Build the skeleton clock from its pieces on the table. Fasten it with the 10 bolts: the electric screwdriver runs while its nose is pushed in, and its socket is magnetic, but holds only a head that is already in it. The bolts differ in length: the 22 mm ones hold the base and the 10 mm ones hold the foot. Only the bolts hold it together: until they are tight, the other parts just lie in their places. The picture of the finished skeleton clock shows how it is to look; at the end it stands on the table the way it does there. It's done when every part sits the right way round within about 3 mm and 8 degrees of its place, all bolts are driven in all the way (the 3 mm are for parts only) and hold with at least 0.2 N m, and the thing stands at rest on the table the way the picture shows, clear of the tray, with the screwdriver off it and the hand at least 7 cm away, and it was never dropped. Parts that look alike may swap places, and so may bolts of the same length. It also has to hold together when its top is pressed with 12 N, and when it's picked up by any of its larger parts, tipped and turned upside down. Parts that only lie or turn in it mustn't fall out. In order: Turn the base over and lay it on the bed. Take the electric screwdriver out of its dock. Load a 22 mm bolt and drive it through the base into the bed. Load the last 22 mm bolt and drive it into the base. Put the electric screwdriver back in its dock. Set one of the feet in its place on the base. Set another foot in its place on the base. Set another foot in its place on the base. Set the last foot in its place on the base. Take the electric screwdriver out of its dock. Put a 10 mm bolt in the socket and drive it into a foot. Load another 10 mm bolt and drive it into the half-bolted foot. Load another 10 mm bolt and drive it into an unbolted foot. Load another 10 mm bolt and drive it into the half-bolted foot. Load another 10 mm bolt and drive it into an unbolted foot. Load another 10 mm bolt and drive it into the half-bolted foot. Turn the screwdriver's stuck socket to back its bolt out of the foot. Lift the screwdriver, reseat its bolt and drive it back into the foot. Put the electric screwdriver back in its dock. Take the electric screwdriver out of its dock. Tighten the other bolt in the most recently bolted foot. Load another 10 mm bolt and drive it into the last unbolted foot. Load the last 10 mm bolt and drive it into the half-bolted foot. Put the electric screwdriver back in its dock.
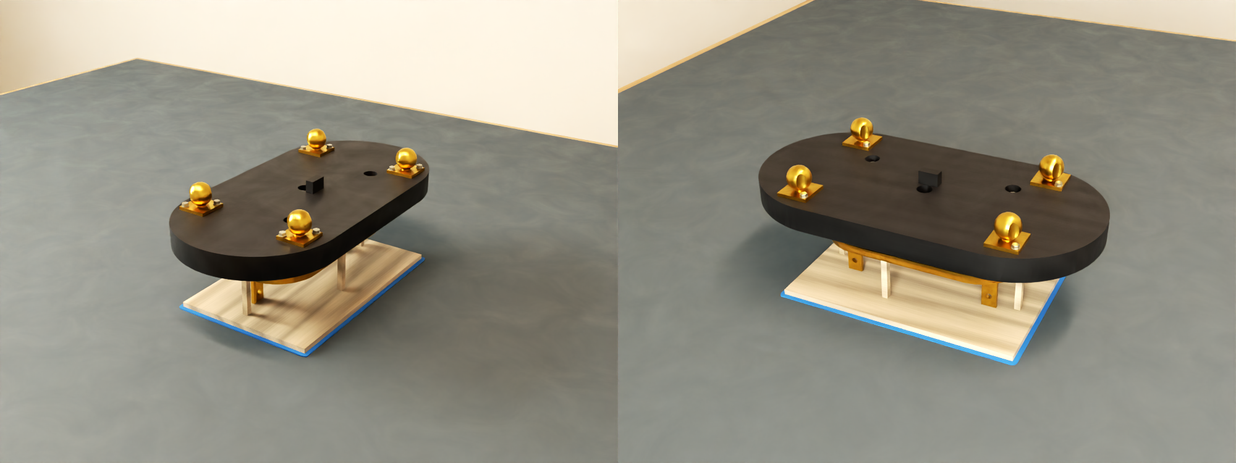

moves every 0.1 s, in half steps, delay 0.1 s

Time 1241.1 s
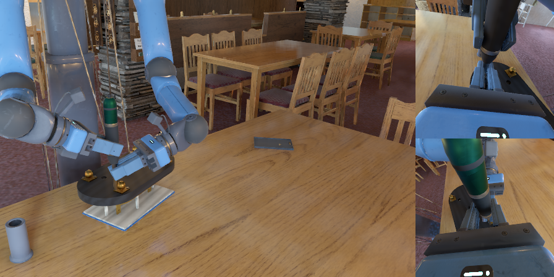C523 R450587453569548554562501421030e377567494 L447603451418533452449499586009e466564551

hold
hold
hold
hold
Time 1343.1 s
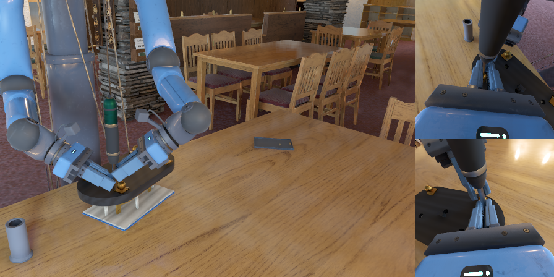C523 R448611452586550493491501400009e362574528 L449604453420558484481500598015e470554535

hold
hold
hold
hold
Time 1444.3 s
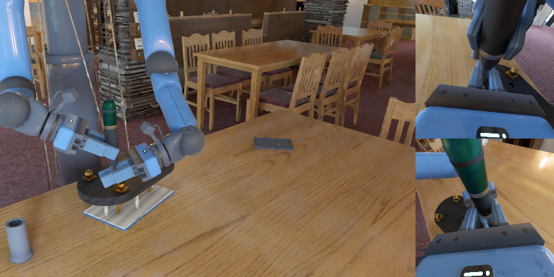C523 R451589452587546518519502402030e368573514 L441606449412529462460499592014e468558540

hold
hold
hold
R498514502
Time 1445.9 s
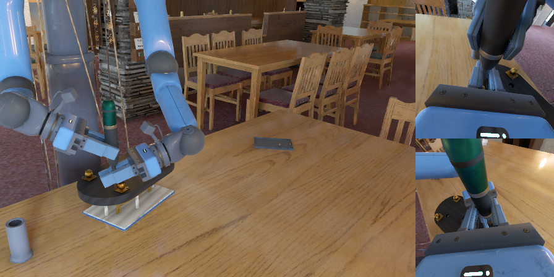C523 R451589452587546518519502402030e368573514 L441606449412529462460499592014e468558540

hold
hold
hold
hold
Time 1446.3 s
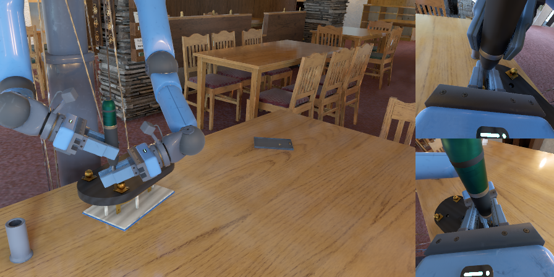C523 R451589452587546518519502402030e368573514 L441606449412529462460499592014e468558540

hold
hold
hold
hold
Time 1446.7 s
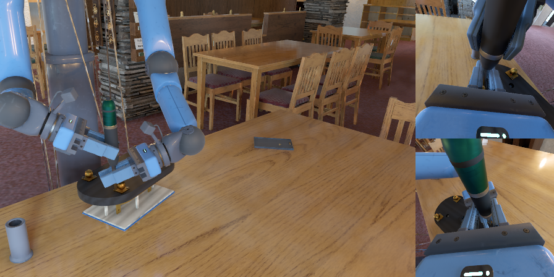C523 R451589452587546518519502402030e368573514 L441606449412529462460499592014e468558540

hold
hold
hold
hold
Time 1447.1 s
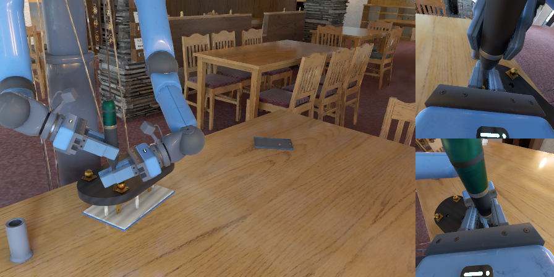C523 R451589452587546518519502402030e368573514 L441606449412529462460499592014e468558540

hold
hold
hold
hold
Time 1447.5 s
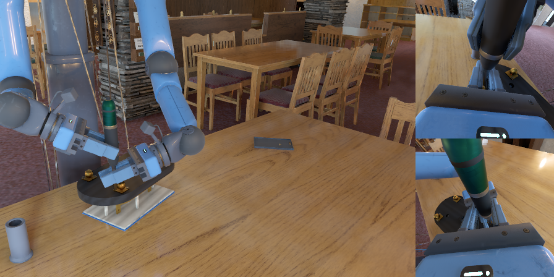C523 R451589452587546518519502402030e368573514 L441606449412529462460499592014e468558540

hold
hold
hold
hold
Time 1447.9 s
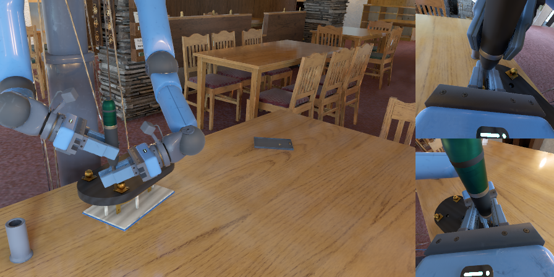C523 R451589452587546518519502402030e368573514 L441606449412529462460499592014e468558540

hold
hold
hold
hold
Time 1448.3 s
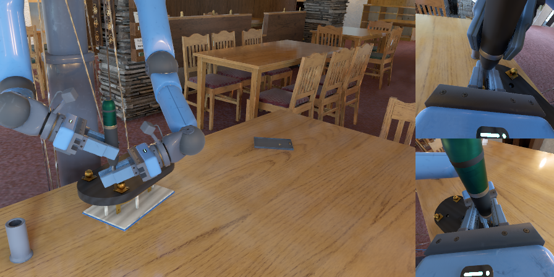C523 R451589452587546518519502402030e368573514 L441606449412529462460499592014e468558540

hold
hold
hold
R498510502
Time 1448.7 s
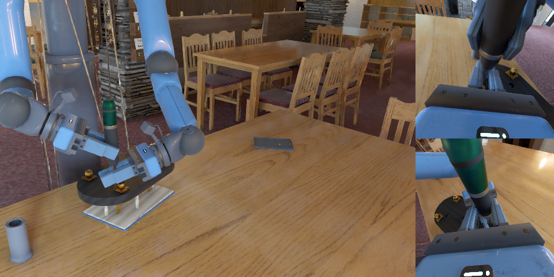C523 R451589452587546518519502402030e368573514 L441606449412529462460499592014e468558540

R498506502
R498500502
R498496502
R498494502
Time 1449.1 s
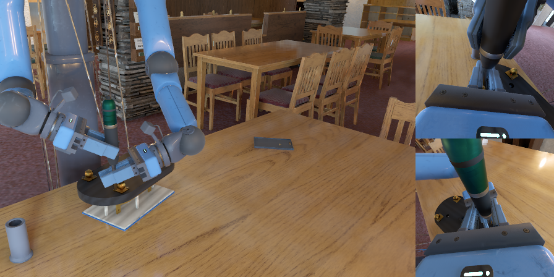C523 R451588452587546518519502402030e368573514 L441606449412529462460499592014e468558540

R498494502
hold
R496494503
hold
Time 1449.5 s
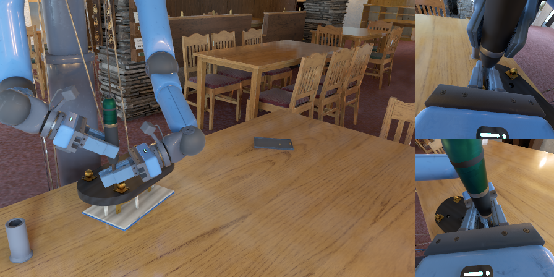C523 R451588452587547518519503402030e368573514 L441606449412529462460499592014e468558541

hold
hold
hold
hold
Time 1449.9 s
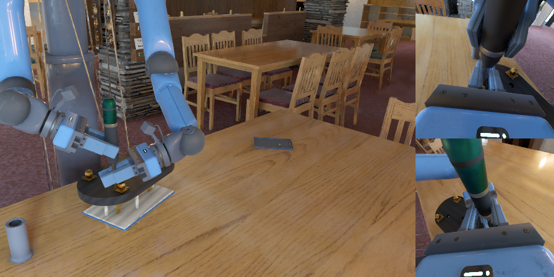C523 R451588452587547518519502402030e368573514 L441606449412529462460499592014e468558541

hold
hold
hold
hold
